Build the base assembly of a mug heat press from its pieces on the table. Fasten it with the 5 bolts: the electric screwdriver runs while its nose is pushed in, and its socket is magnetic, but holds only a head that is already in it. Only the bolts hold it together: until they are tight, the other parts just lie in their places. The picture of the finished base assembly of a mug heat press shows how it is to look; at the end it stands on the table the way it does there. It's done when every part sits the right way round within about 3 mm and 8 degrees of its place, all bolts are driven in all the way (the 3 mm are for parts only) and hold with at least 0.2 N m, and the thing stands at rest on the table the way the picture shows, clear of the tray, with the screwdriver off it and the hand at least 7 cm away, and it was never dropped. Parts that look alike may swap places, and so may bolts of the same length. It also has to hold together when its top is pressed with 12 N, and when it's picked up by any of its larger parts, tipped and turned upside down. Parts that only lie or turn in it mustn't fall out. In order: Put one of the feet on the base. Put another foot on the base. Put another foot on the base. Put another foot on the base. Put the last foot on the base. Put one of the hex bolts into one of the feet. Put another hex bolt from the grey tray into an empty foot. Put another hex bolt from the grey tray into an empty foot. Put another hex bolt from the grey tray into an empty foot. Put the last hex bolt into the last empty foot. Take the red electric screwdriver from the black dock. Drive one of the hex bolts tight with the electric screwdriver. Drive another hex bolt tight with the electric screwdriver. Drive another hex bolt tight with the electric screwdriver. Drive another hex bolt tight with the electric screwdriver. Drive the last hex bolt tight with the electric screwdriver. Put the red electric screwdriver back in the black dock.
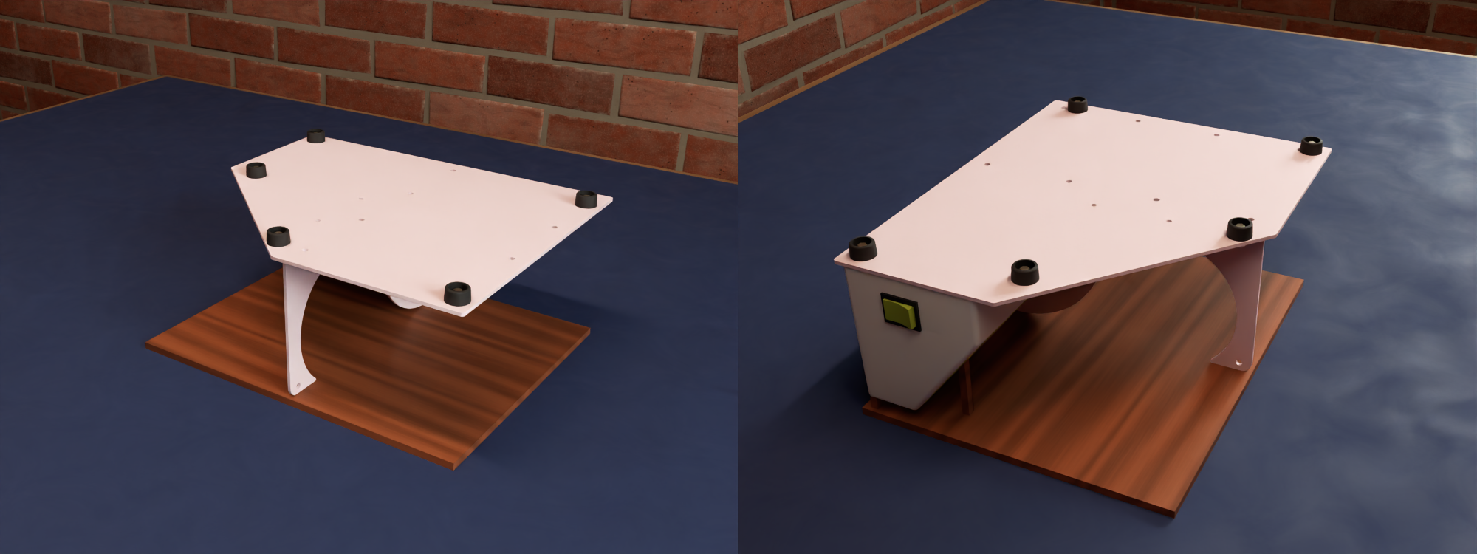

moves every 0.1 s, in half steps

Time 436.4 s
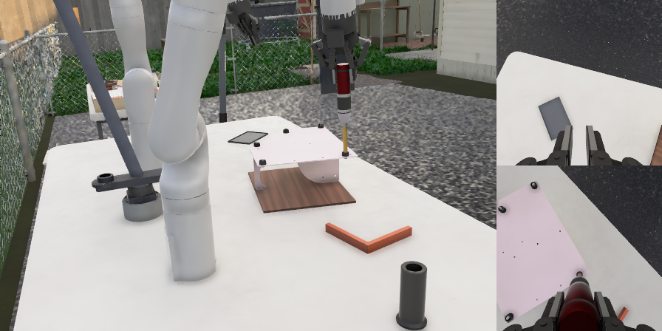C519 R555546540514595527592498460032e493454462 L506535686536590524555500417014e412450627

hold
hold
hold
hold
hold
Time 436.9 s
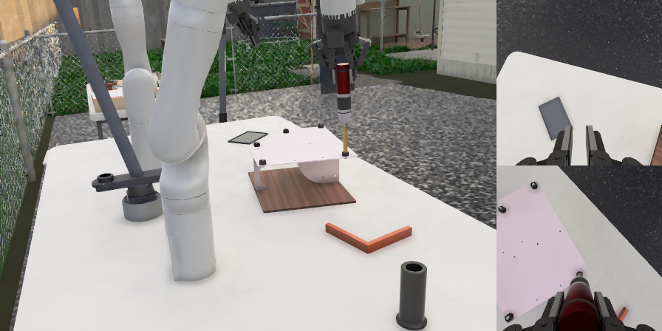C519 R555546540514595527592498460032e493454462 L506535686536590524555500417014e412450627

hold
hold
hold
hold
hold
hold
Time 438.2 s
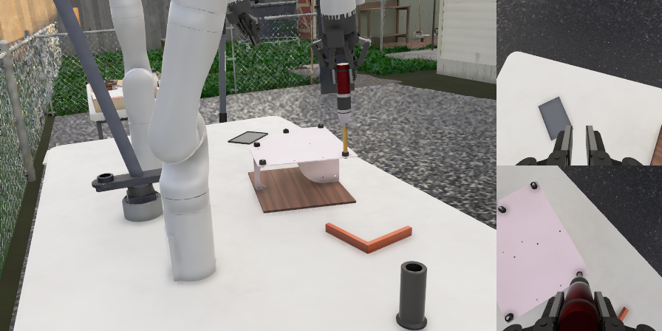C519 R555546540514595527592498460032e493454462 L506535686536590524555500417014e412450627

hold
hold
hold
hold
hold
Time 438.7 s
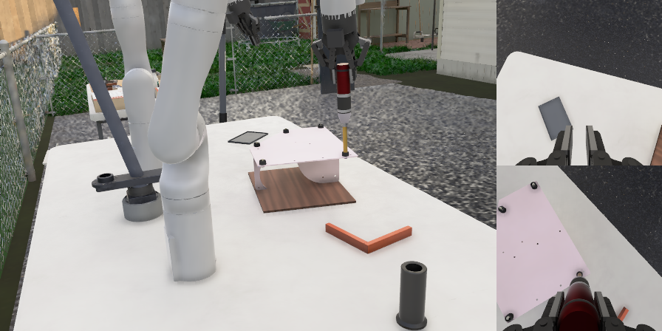C519 R555546540514595527592498460032e493454462 L506535686536590524555500417014e412450627

hold
hold
hold
hold
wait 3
R501506498
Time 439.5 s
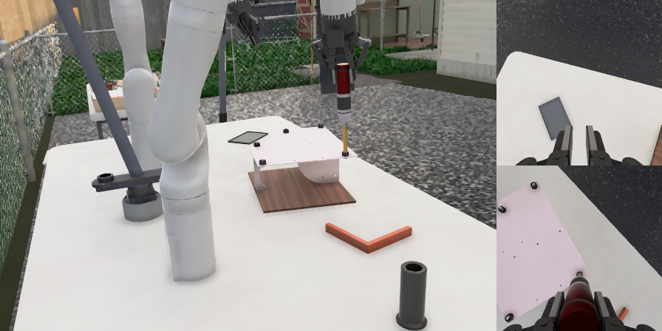C519 R555546540514595527592498460032e493454462 L506535686536590524555500417014e412450627

R501504498
R500498500
R498492499
R499484504500502500500
R500476511499506502500
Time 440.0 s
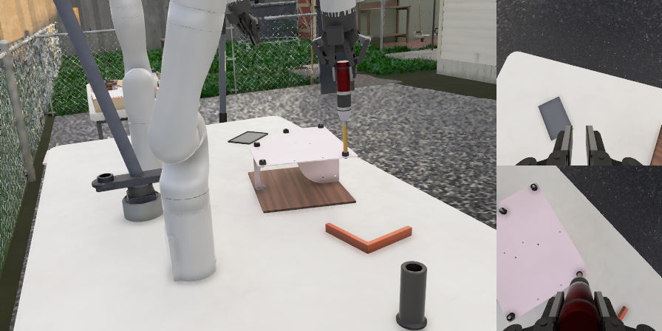C519 R555544541514595527591498459032e492453463 L506535686536590524555500417014e412450627

R498472527500512504500
R498482538502518507500
R496486554503524510500e525506534
R496490565502530512500e523506550
R495492573502534512500e518508563
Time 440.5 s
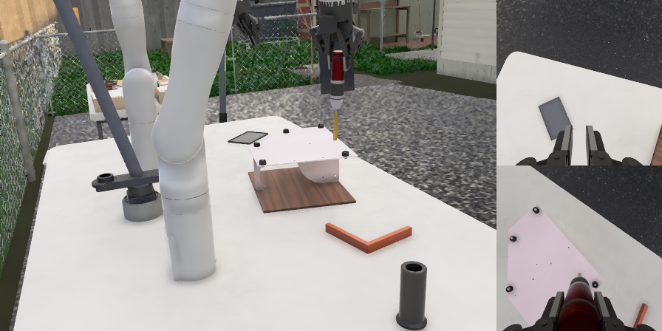C519 R554540554511596525580506441032e498455470 L506535686536590524555500417014e412450627

R494496575500536511500e516510569
R494498575497536507500e514512574
R496496576496536505500e510514579
R494496575494536504500e505518586
R496496576495536502500
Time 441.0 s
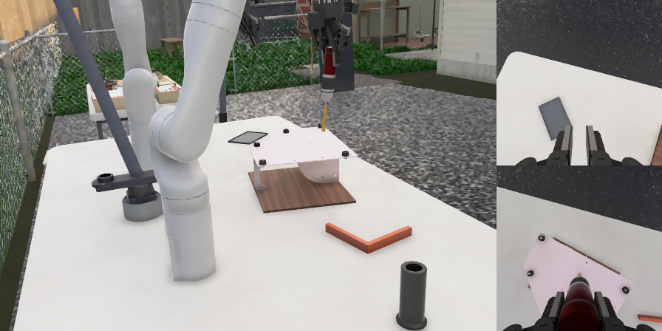C519 R553540574511598518555509417032e502459491 L506535686536590524555500417014e412450627

R494494579494536500500e503528589
R494494581493536497500
R492498585493536495500
R495500584495534491500
R499502579496530490500
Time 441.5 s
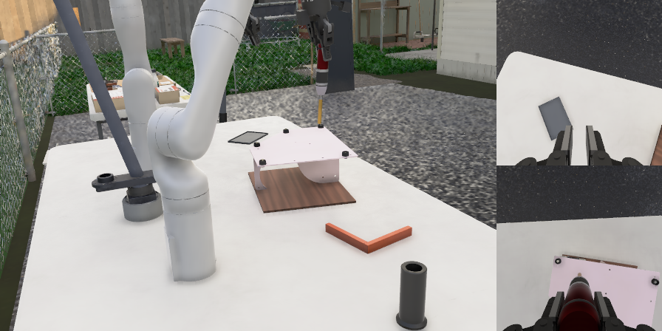C519 R552539595519598507525502403032e503469517 L506535686536590524555500417014e412450627

R499502573496526488500
R499506558497520490500
R498510544498512493500
R502508529500506496500
R502506516
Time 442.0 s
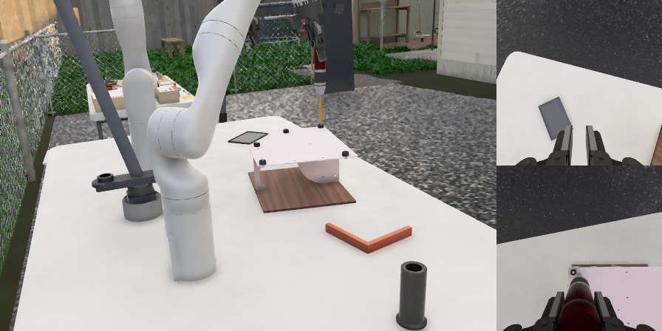C519 R552541607526596502512498401032e502481535 L506535686536590524555500417014e412450627

hold
R499498502
hold
hold
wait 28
R501500503
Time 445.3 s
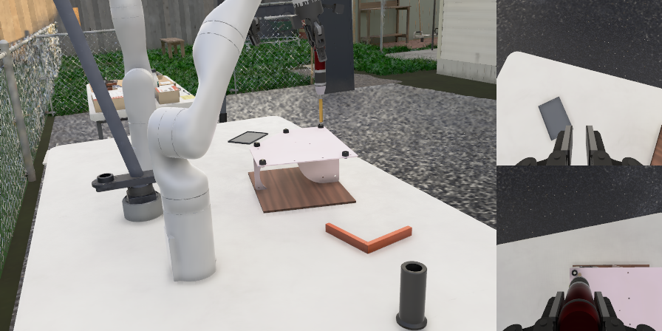C519 R552541608526596502512499401032e502482535 L506535686536590524555500417014e412450627

R503502508502500501500
R504504512
R503502514501500503500
R502502512
R504504506
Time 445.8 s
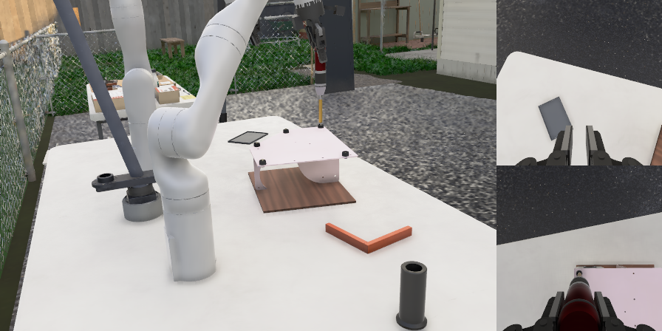C519 R553543611525597503512500401032e504486539 L506535686536590524555500417014e412450627

hold
R500500500
R500500500
hold
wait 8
R498498499
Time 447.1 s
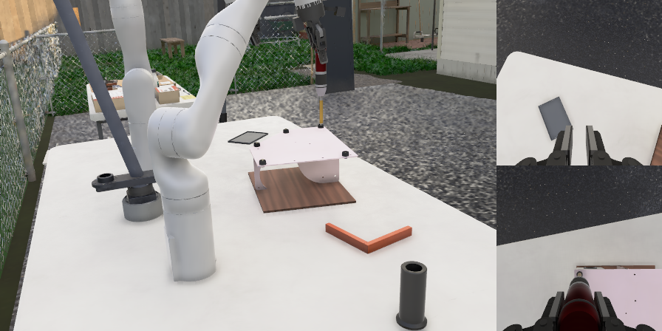C519 R553543611525597503512500401032e504486539 L506535686536590524555500417014e412450627

R498498499501500498500
R496498499
hold
hold
hold
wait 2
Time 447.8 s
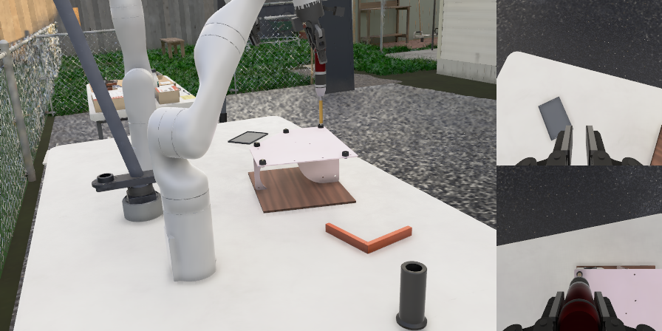C519 R553543611526597503512500401032e503485538 L506535686536590524555500417014e412450627

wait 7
R503498499
R503498499499500502500
hold
hold
hold
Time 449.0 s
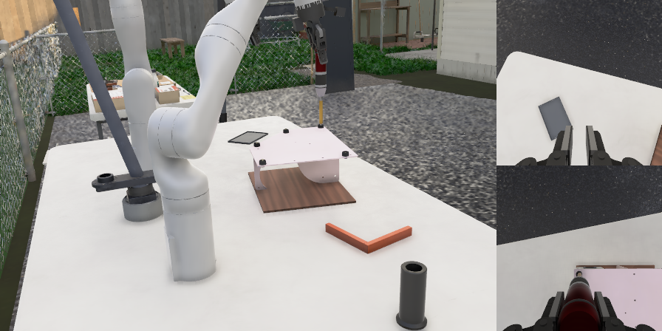C519 R553543610525597503512500401032e504486538 L506535686536590524555500417014e412450627

hold
hold
hold
hold
hold
hold
R499498502
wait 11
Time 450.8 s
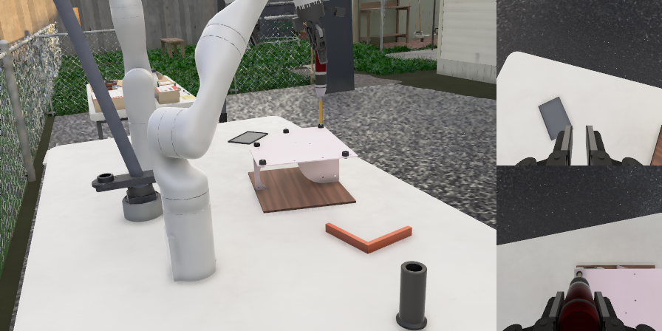C519 R553543611525597503512500401032e504486539 L506535686536590524555500417014e412450627

R500502500
R500506500
hold
hold
hold
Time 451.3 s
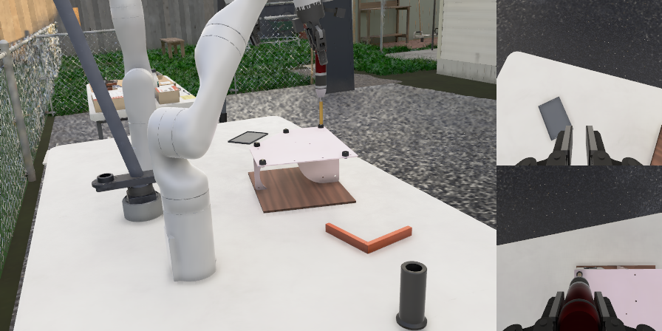C519 R553544611525597503512500401032e504486538 L506535686536590524555500417014e412450627

R497500501
R497498501
R497498503
R499500502
R500500500
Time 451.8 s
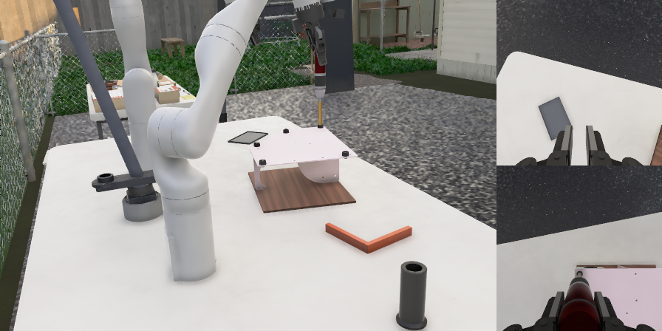C519 R553544611525597503512500401032e504486539 L506535686536590524555500417014e412450627

hold
R500498500
hold
hold
hold
hold
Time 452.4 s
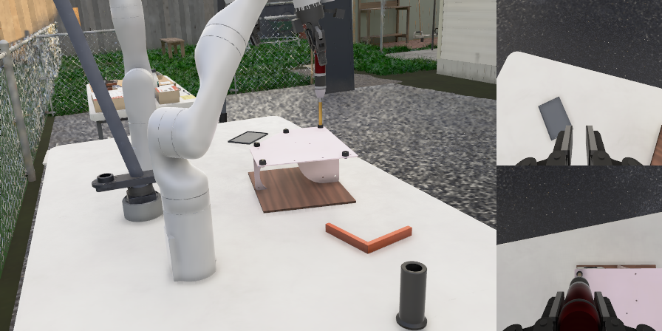C519 R553544611525597503512500401032e504486539 L506535686536590524555500417014e412450627

hold
hold
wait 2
R500500500
R500502500
R500504500
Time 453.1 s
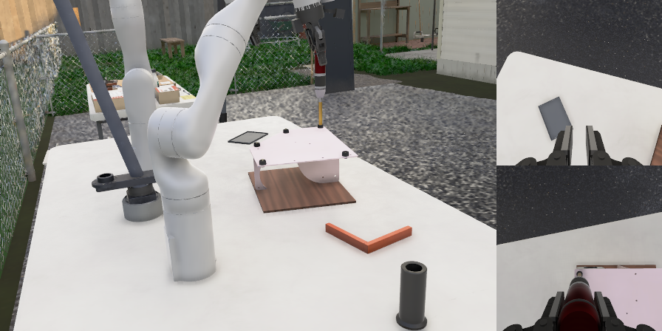C519 R553544611525597503512500401032e504486538 L506535686536590524555500417014e412450627

R500508500
R500510500
R500512500
hold
R499512502
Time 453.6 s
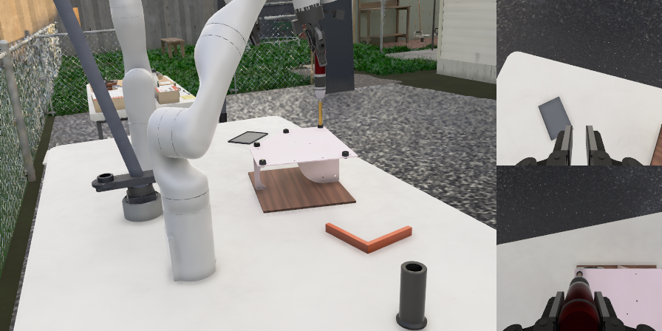C519 R552545611525597503512500401032e503485538 L506535686536590524555500417014e412450627

hold
hold
R500512500
hold
hold
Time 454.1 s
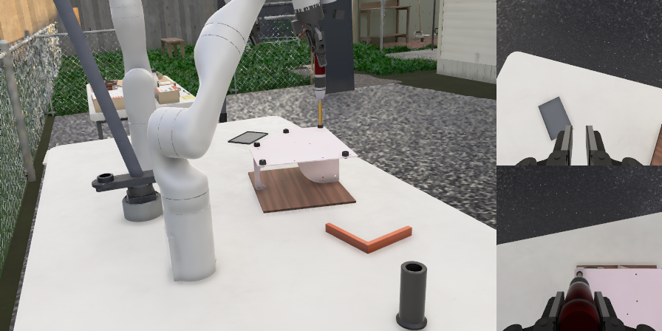C519 R552545611525597503512500401032e503485537 L506535686536590524555500417014e412450627

hold
hold
R500512500
hold
hold
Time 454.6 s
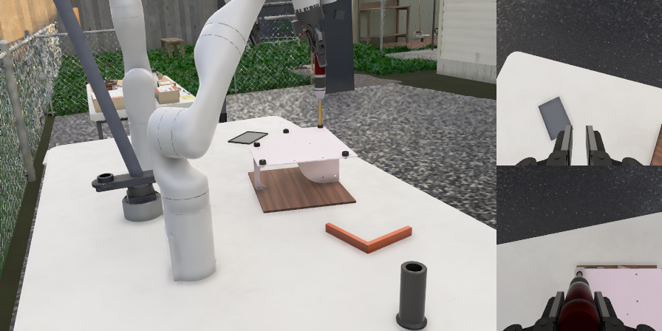C519 R552545611525597503512500401032e503485537 L506535686536590524555500417014e412450627

R500512500
hold
hold
hold
R500512500
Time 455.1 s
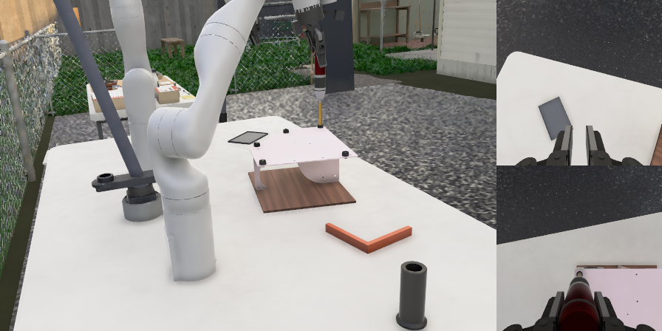C519 R552545611525597503512500401032e503484537 L506535686536590524555500417014e412450627

hold
hold
hold
hold
hold
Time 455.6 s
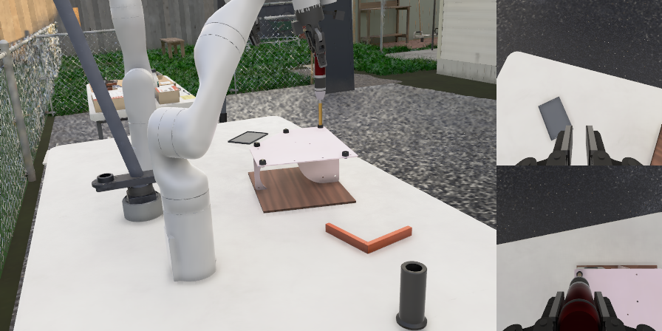C519 R552546611525597503512500401032e503484537 L506535686536590524555500417014e412450627

R502512501
hold
hold
R500512500
hold
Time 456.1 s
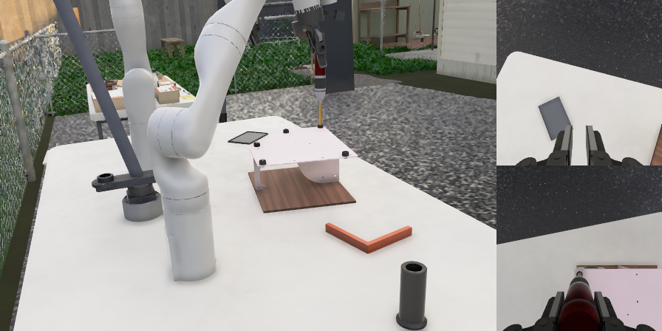C519 R552546611525597503512500401032e503485537 L506535686536590524555500417014e412450627

hold
hold
hold
hold
hold
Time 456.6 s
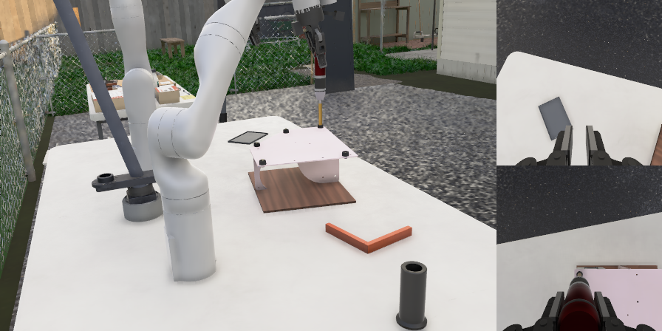C519 R552546611525597503512500401032e503484537 L506535686536590524555500417014e412450627

hold
hold
hold
hold
hold
hold
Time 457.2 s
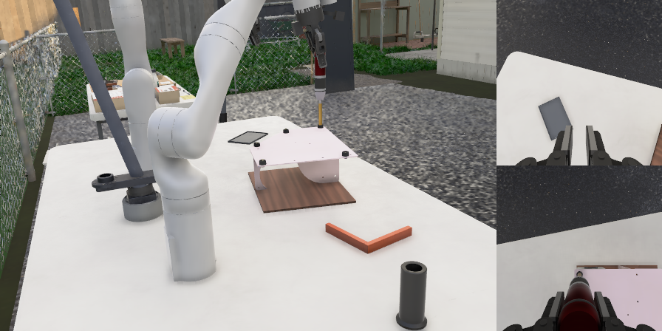C519 R552546611525597503512500401032e503484537 L506535686536590524555500417014e412450627

hold
hold
hold
hold
hold
hold
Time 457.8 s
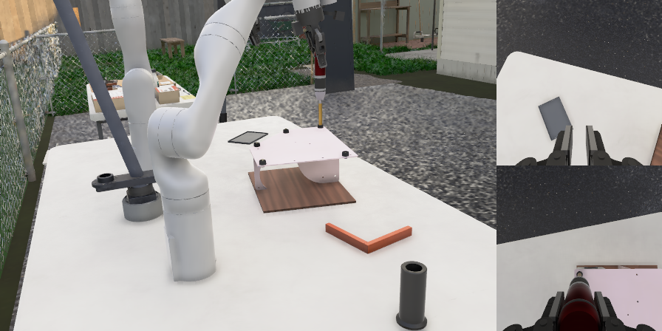C519 R552546611525597503512500401032e503484537 L506535686536590524555500417014e412450627

hold
hold
hold
hold
hold
hold
